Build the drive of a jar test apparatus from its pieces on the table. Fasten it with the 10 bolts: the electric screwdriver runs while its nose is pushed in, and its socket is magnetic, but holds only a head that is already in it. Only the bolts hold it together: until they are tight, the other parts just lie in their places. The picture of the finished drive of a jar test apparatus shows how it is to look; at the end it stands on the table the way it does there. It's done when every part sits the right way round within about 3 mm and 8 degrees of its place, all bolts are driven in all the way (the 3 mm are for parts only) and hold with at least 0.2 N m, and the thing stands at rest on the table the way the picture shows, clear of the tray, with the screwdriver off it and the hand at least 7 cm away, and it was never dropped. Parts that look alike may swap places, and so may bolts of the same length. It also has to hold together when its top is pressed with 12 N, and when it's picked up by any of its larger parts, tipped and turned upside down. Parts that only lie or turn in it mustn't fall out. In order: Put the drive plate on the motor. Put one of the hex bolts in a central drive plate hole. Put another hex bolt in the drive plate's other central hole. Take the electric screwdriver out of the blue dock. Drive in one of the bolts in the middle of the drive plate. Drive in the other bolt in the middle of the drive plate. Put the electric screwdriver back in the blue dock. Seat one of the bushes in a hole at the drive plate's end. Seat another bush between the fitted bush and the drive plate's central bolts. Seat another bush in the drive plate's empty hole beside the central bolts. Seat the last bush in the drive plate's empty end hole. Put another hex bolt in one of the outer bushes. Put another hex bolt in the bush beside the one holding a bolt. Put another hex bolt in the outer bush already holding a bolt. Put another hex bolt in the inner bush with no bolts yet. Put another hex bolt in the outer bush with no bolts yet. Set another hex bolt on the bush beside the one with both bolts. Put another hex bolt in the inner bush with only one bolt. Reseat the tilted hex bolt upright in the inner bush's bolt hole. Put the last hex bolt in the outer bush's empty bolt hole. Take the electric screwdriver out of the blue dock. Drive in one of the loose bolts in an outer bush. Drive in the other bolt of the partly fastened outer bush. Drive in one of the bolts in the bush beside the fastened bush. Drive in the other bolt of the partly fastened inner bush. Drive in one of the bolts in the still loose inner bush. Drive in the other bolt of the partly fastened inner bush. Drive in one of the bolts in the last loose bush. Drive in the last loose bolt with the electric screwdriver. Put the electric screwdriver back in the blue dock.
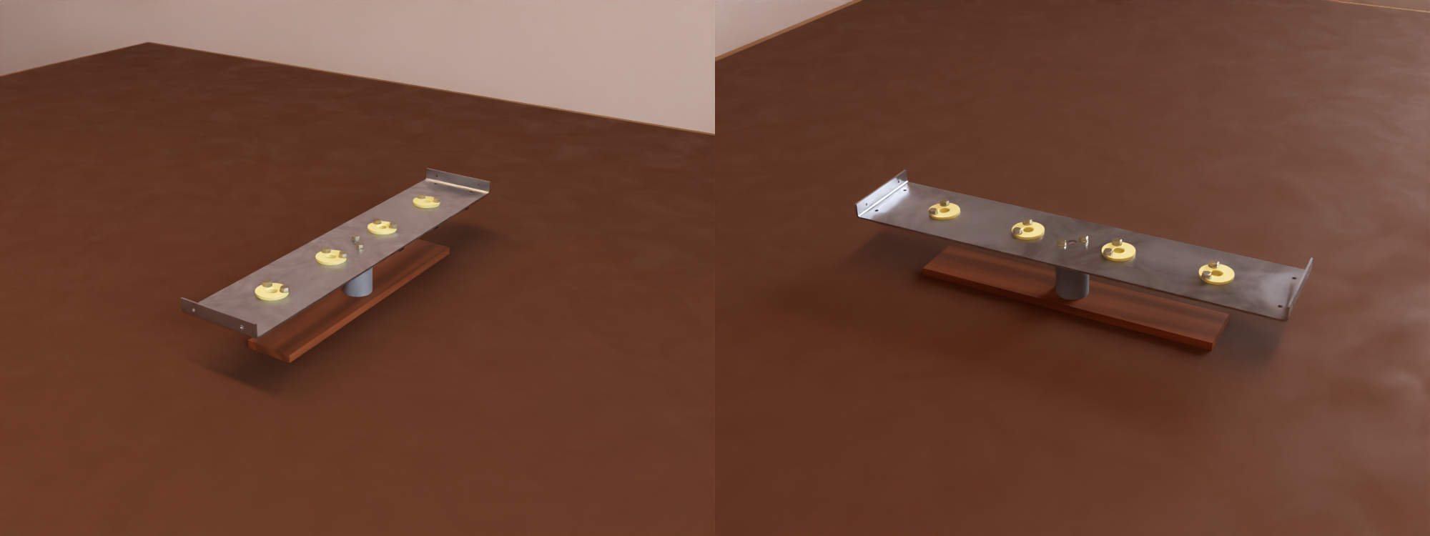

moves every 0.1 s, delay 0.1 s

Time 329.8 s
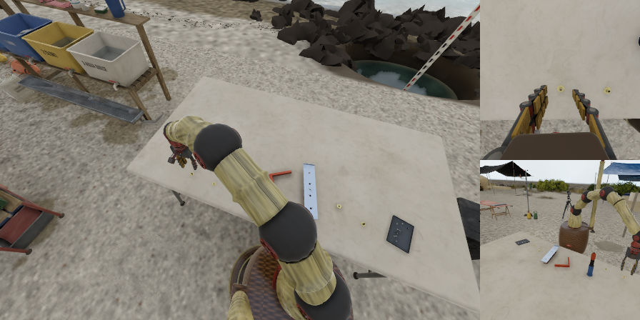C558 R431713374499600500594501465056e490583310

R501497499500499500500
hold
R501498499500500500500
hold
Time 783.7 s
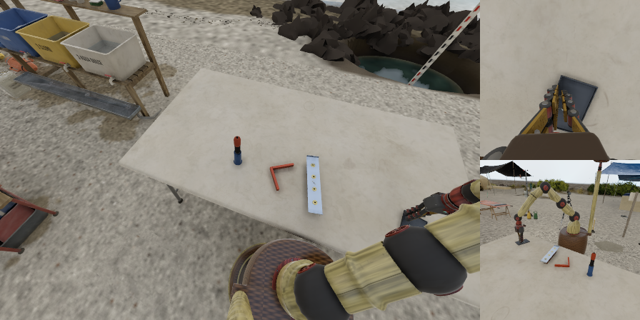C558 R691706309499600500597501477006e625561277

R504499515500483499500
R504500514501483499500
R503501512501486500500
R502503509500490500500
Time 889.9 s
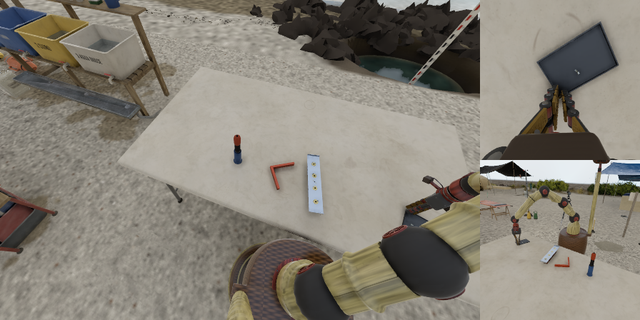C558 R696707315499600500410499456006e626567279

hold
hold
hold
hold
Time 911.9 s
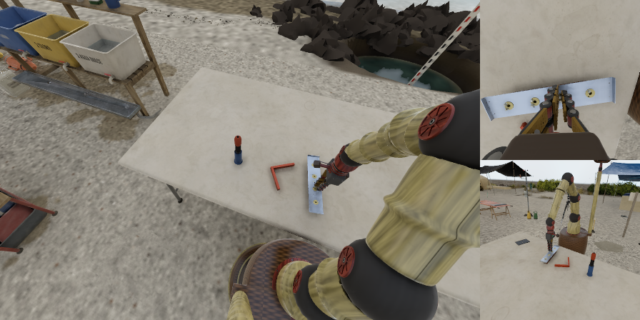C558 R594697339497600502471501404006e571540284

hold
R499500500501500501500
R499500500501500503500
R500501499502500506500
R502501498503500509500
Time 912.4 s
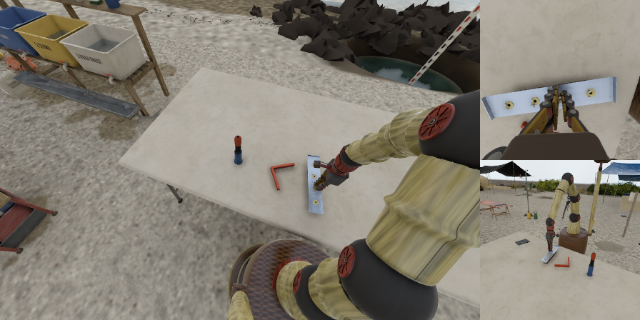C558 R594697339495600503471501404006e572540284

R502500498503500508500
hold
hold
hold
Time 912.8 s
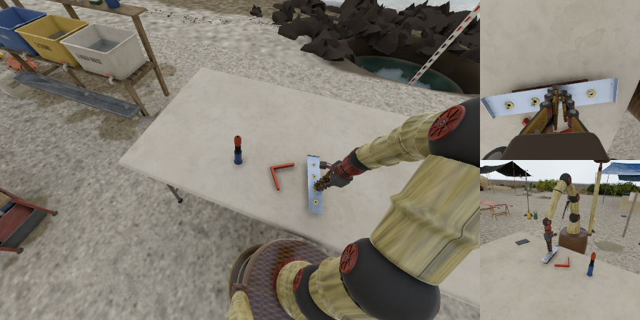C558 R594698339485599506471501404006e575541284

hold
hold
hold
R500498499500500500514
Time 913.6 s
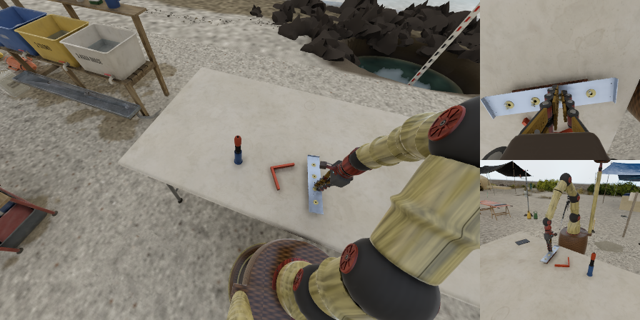C558 R594697339485599506471501404006e576541284

hold
hold
hold
hold
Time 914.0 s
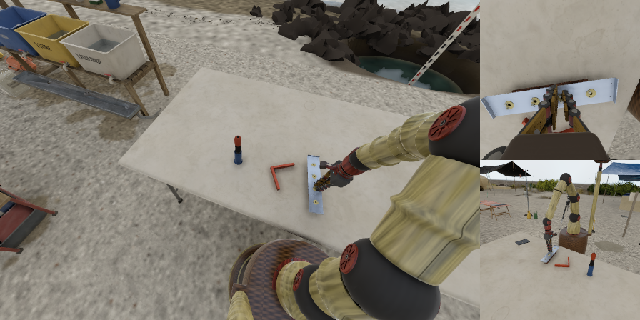C558 R594697339485599506471501404010e576541284

hold
hold
hold
hold
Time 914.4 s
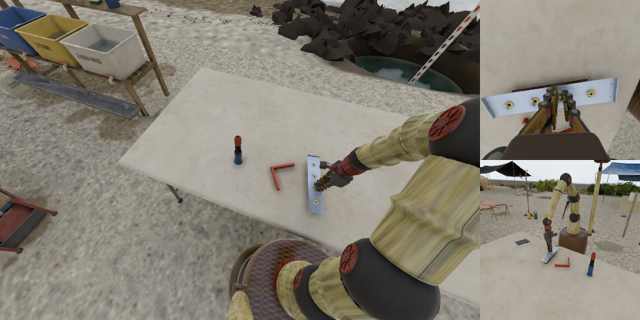C558 R594697339485599506471501404010e576541284

hold
hold
hold
hold
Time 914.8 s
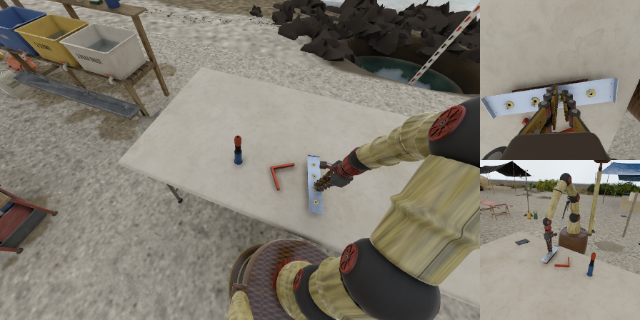C558 R594697339485599506471501404010e576541284

hold
hold
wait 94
R499499500500500500504
R499494500
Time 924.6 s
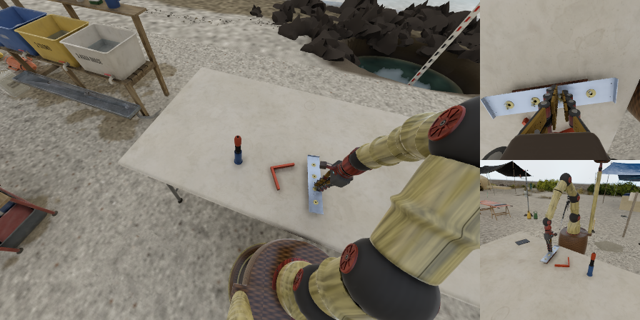C558 R594697339485599506471501404010e576541284

R499488501
R498486508500496498500
R496490517499491495500
R494495525499488494500
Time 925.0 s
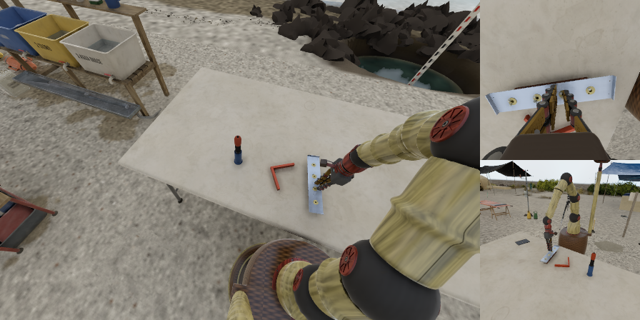C558 R593694341486599506473502404014e574539283

R493497528498487493500
R494498527499487494500
R494499524499488494500
R496501516499491496500
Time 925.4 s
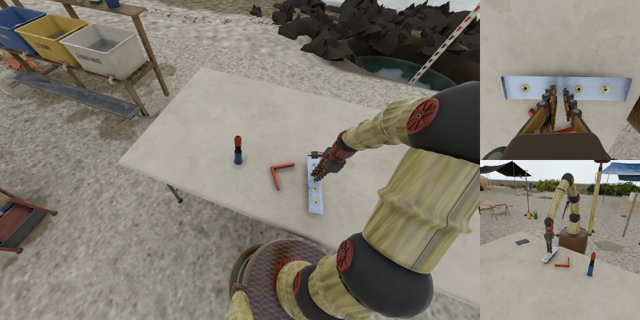C558 R591693352495600502491501400014e570541289

R498503510500495498500
R499504504500498499500
hold
hold
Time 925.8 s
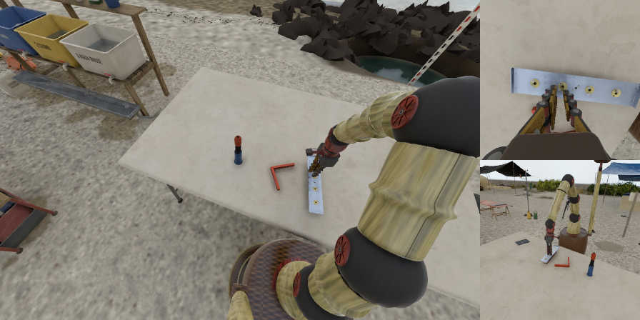C558 R590695357499600500500500400014e569543294

hold
hold
hold
hold
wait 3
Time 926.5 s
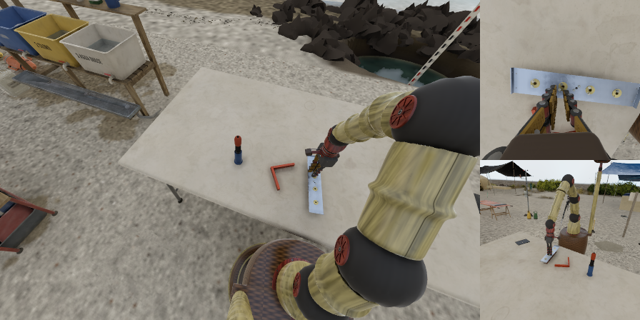C558 R590695357500600500500500400014e569543294

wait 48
R500501499
R500504499
R500506499
R499505499
R499504498
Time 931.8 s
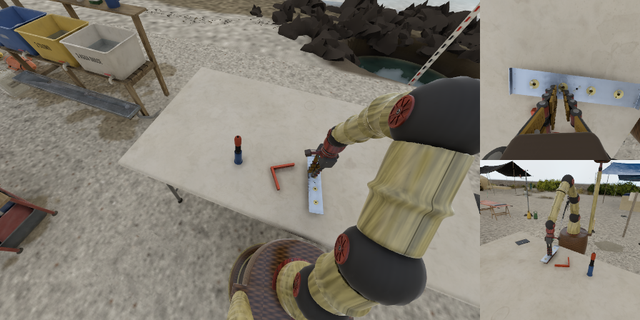C558 R590697357500600500500500400014e569544295

hold
hold
R500499500500500500493
R500499500
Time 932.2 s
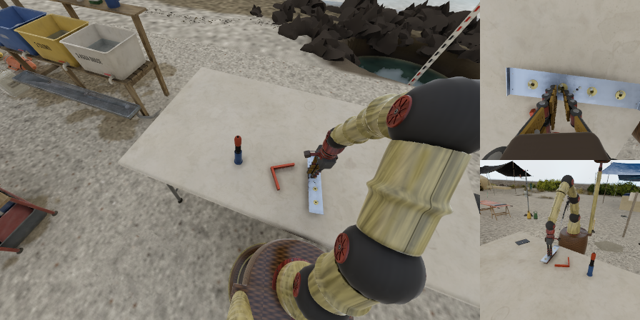C558 R589698357500600500500500400014e569545295

hold
hold
hold
hold
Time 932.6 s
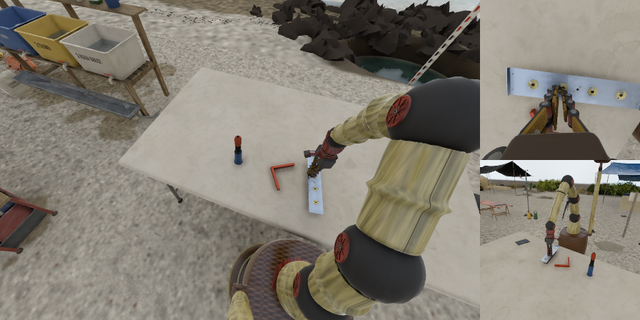C558 R589698357500600500500500400007e569545296

hold
hold
hold
hold
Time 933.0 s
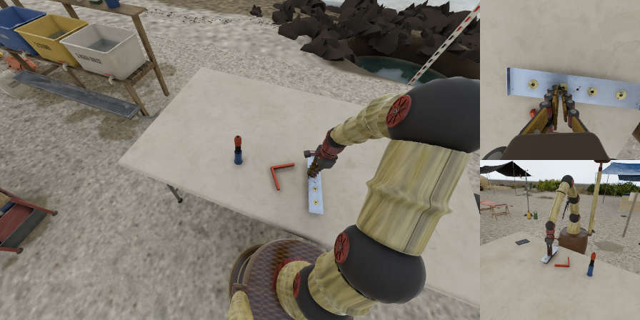C558 R589698357500600500500500400006e569545296

hold
hold
hold
hold
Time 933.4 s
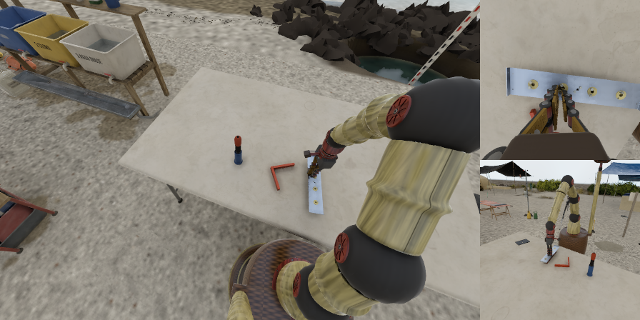C558 R589698357500600500500500400006e569545296

hold
hold
hold
hold
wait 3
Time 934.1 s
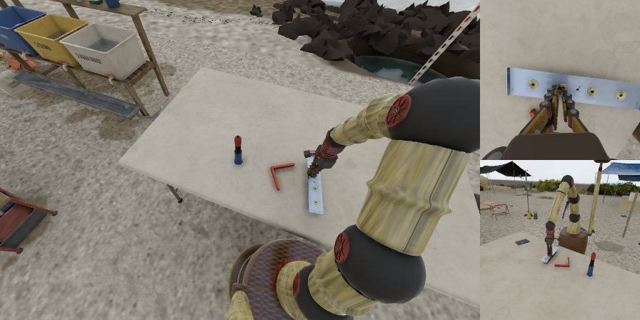C558 R589698357500600500500500400006e569545296

hold
hold
hold
hold
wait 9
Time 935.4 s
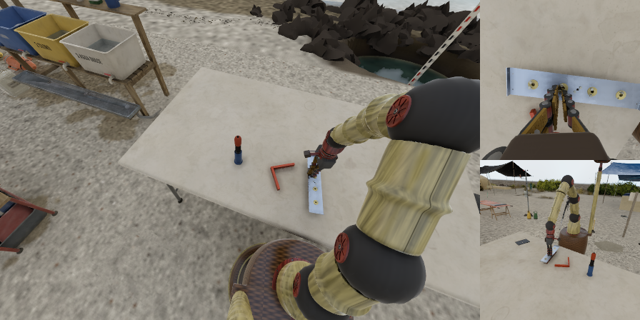C558 R589698357500600500500500400006e569545296

hold
hold
hold
hold
hold
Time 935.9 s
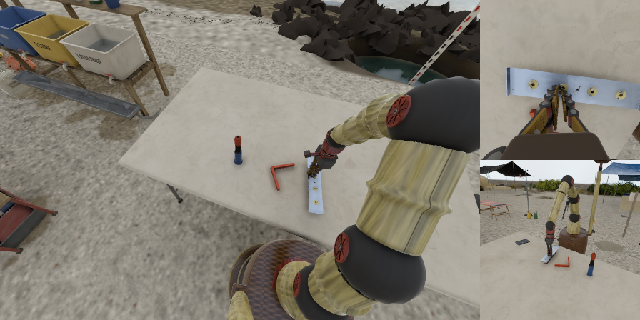C558 R589698357500600500500500400006e569545296

hold
hold
hold
hold
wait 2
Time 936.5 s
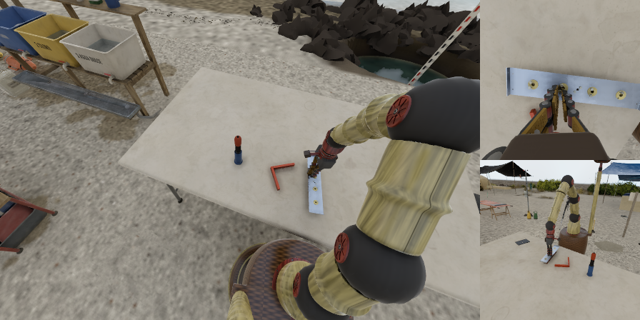C558 R589698357500600500500500400006e569545296

hold
hold
hold
hold
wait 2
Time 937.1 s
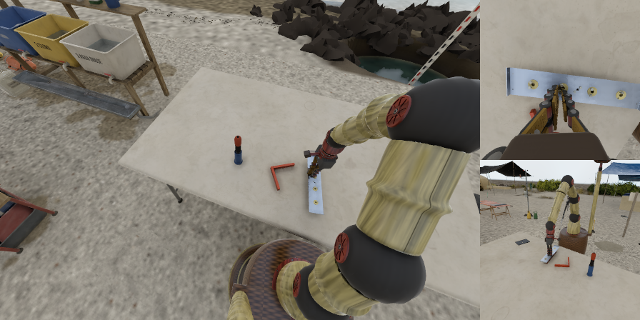C558 R589698357500600500500500400006e569545296

hold
hold
hold
hold
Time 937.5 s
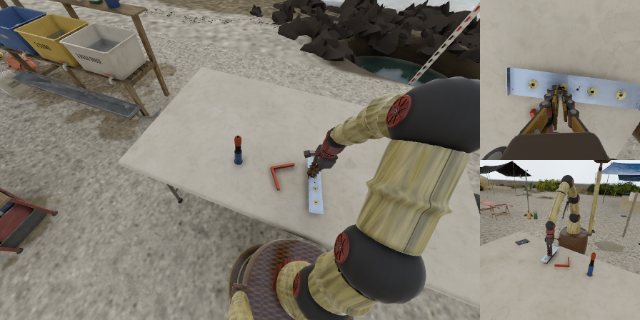C558 R589698357500600500500500400006e569545296

hold
hold
hold
hold
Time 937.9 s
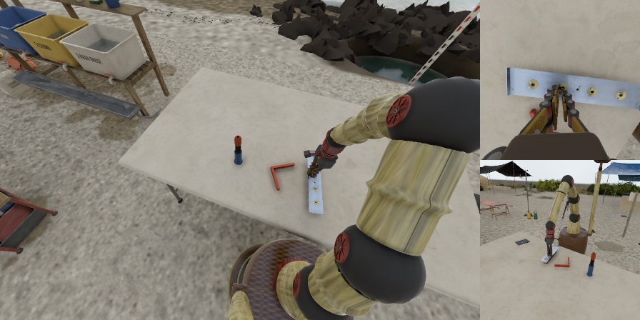C558 R589698357500600500500500400006e569545296

hold
hold
hold
hold
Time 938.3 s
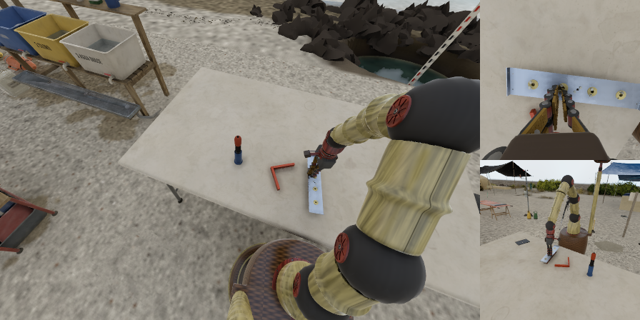C558 R589698357500600500500500400006e569545296

R500497499
R501490498
R503483497500498500500
R513482494500494500500
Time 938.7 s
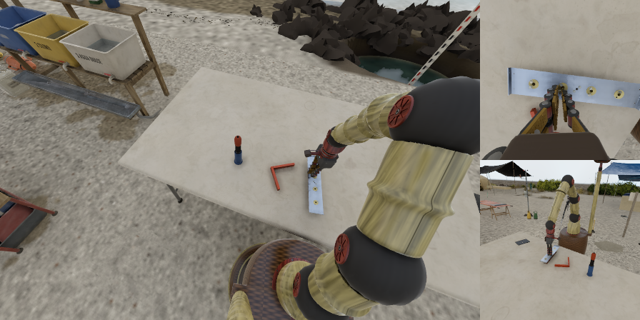C558 R589696356500600500501500400006e569544295

R525486490500489500500
R534492486500484501500
R539496484500482500500
R540500483500481500500
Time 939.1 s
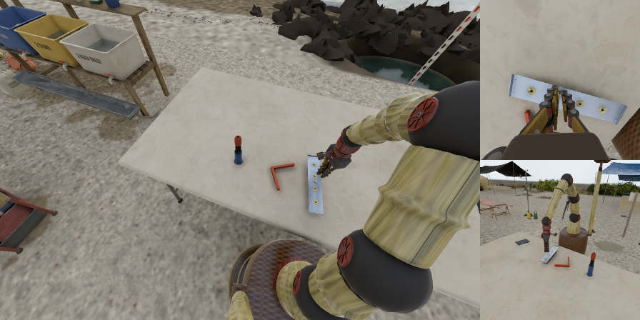C558 R601691353499600500519500402006e572542290

R540502482500481500500
R540503482500481499500
R540503483500481499500
R539503482500481499500
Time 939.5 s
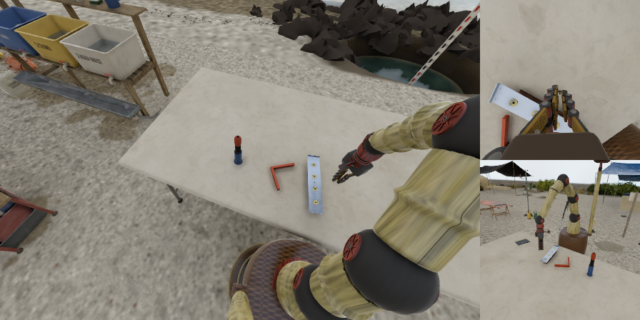C558 R617693345498600500545501411006e580543288

R540502481500481499500
R540502482500481499500
R540502484500481499500
R540503484499482498500
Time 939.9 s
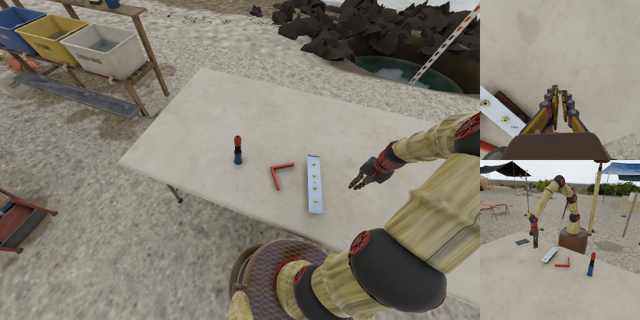C558 R635694338498600501568502427006e589545286

R540503483499482498500
R539503482500481499500
R539503483500481499500
R539503483500481499500
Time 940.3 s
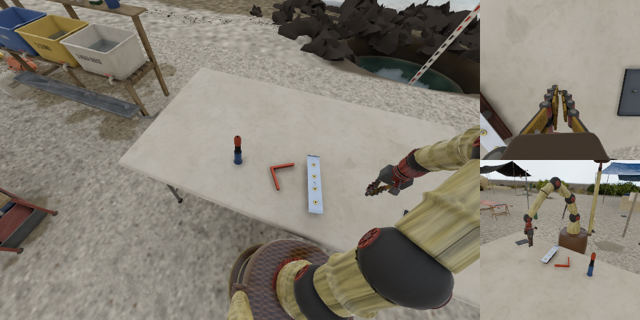C558 R652696331499600500586501449006e598549284

R538503482500481499500
R539503482500481499500
R540503481500481499500
R540502482500481499500
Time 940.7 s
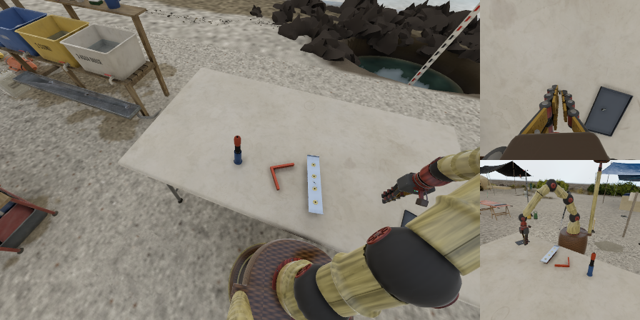C558 R669698324499600500597501475006e608554282

R539502484500482499500
R535504486499483499500
R531506486499485499500
R526508488500487498500
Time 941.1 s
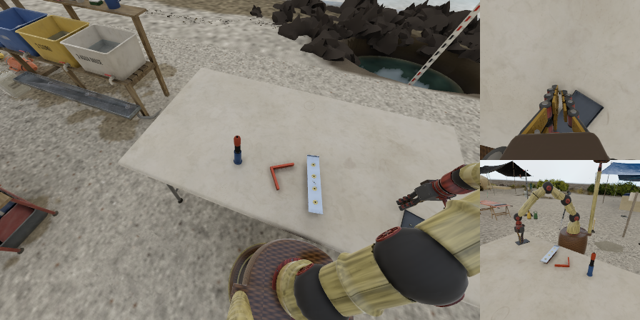C558 R685701318499600500600501501006e617560280

R521508491501490499500
R513509494500493499500
R508509496500496499500
R503508498500498499500
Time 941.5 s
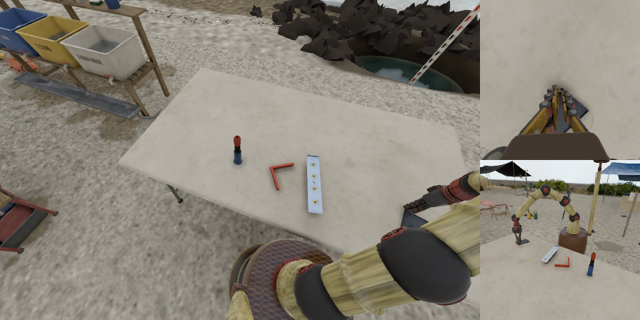C558 R694705314500600500599501514006e624565279

R501506499
R499504499
hold
hold
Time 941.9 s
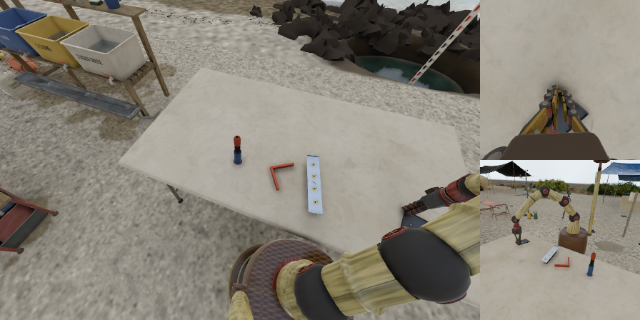C558 R695708314500600500599500515006e625568279

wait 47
R499498500
hold
hold
hold
hold
hold
hold
hold
hold
hold
hold
hold
hold
hold
hold
hold
hold
R499498499500500500504
hold
hold
hold
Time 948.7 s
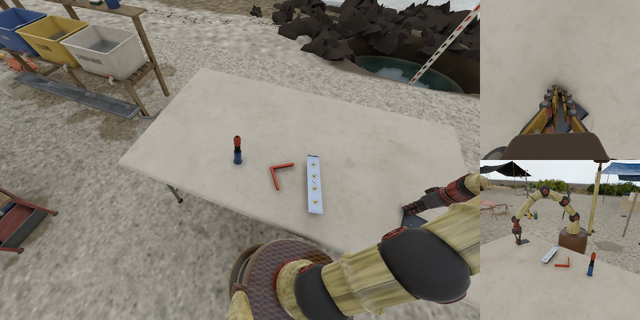C558 R695708314500600500599500515006e625568279

hold
hold
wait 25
R499498500500500500503
R500495500499500499500
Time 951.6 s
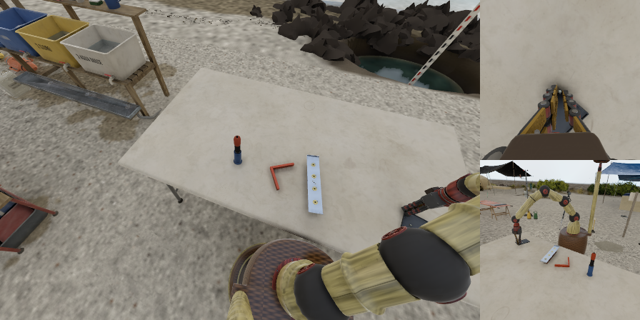C558 R695708314500600500599500515011e625568279

R500492500497500499500
R499492500492500499500
R498495501488500499500
R498497502485501498500
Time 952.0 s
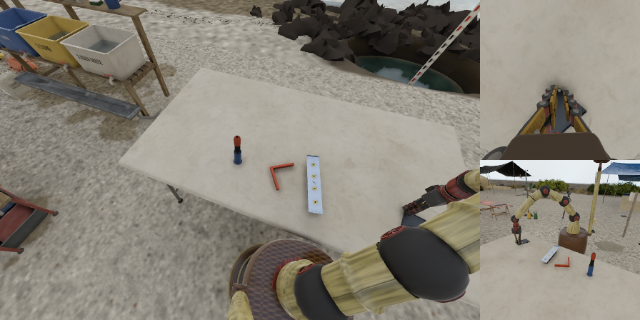C558 R695706315501600494599500515014e625568281

R500497502483501497500
R500498501482501497500
R499498501482501497500
R499499501483501497500
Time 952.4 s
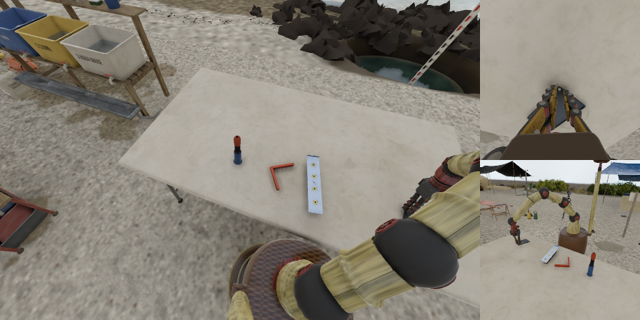C558 R695706315504596471599500514014e624573290

R499498502483501497500
R499498501486501497500
R498500501489501498500
R498502499494500499500
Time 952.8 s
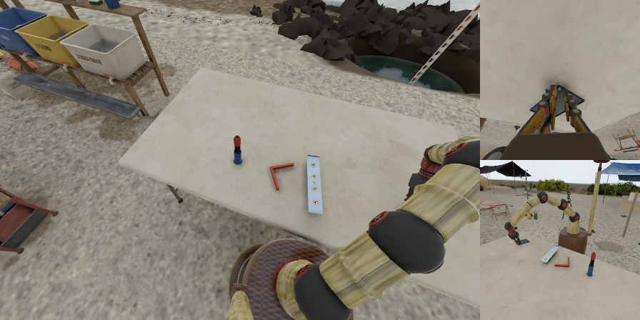C558 R695706316507586450599499513014e624581299

R499504499
hold
hold
hold
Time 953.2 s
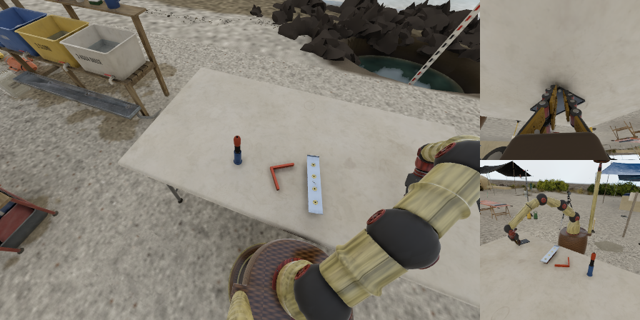C558 R694707316508583445599499513014e625584301

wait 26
R499499499499498500500
R499500499499496500500
hold
R498500499
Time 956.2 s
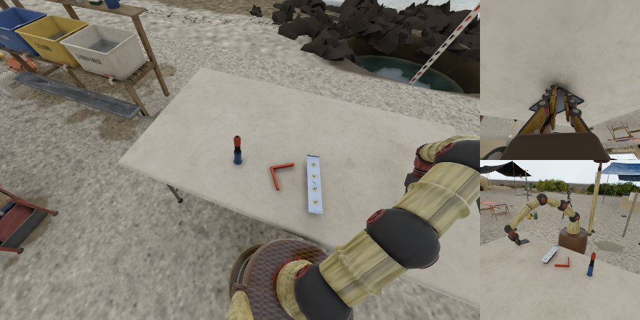C558 R695707316509583445599499516013e625584302

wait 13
R499500499500499500487
hold
hold
hold
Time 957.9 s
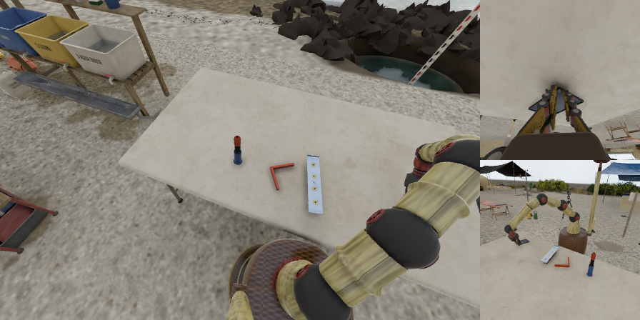C558 R695707316510583445599500517013e624584302

hold
R499499499
hold
hold
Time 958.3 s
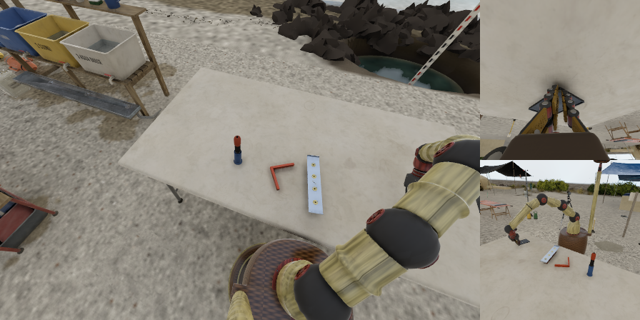C558 R695708316510583445599500517006e625584302

hold
hold
hold
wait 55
R499494499
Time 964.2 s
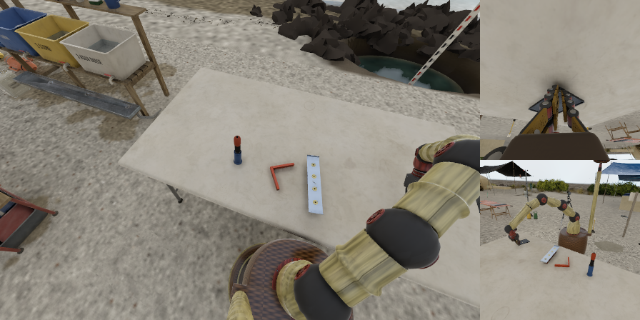C558 R694708316510583445599500517006e624584302

R497486500501501499500
R489480503502503498500
R478480507504506496500
R467483512506509495500
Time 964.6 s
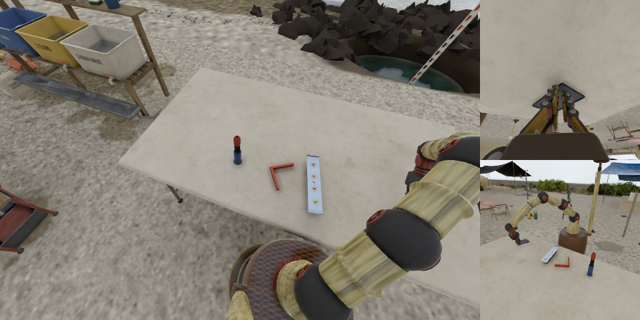C558 R691703317510584446599497514006e622580301

R459485515508511495500
R454488516509513495500
R451490517509515495500
R450492518509515495500
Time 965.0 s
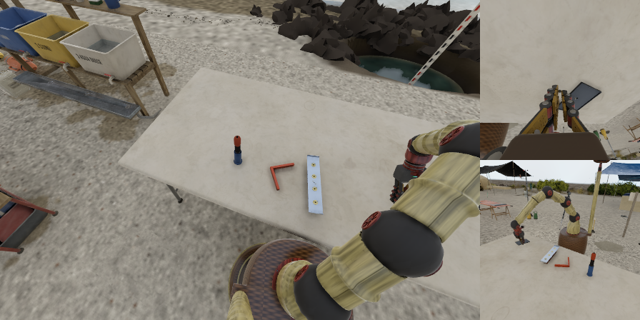C558 R674697323509589455599488497006e612568299

R450493518509515496500
R450493517510516496500
R450493517510516496500
R451492518510516497500e477481498
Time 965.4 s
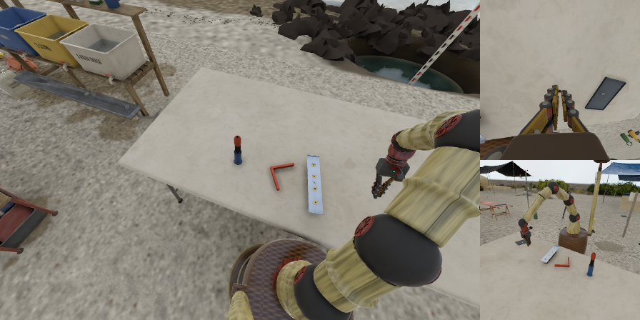C558 R653695331508594466595482473006e600559297

R451492519509516498500
R451492520509516498500
R449495519509516498500
R449493519510516498500
